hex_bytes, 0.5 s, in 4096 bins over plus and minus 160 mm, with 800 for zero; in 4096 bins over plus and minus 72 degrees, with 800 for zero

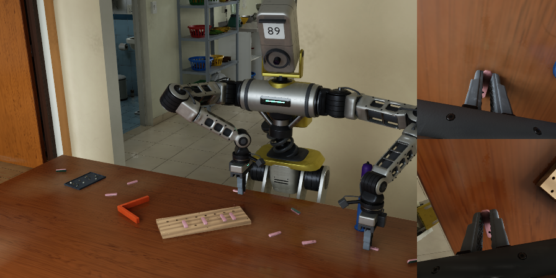R 110 790 1671, 0 100 0, -42 0 -91, 12. L 481 816 1313, 0 100 0, 51 0 86, 12. Base. Camera 829, -1 33 94, 100 2 0

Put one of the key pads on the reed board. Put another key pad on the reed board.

7A0C556E08008009CEE97800800800800800800EA7800800800
